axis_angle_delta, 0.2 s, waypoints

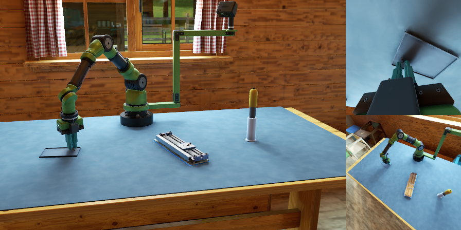R 337 -308 21, -16 0 -99, 46 -89 -7, 11. Camera 1844 -194 570, -94 20 -28, 20 98 0

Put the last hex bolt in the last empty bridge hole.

position: 0.1 -0.1 -0.3; rotation: -0.64 -0.68 -0.35 0.1
